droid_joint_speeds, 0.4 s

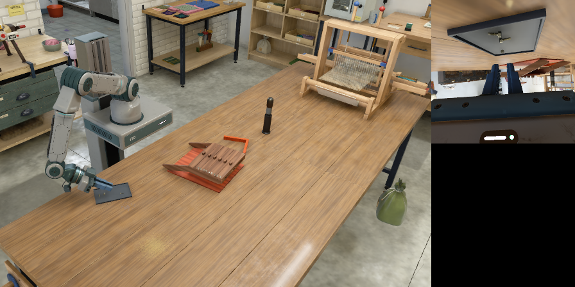R joints 67 57 -8 103 56 77 15, 327 -337 809, 58 64 -51, -74 67 0, 12. Torso joints 506. Base. Camera 1401 -1061 1863, -50 67 -55, 79 62 4

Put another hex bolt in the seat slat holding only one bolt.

[0.00, 0.06, 0.02, -0.02, 0.02, -0.02, -0.02, 0.89, 0.000, 0.000, 0.000, 0.000]
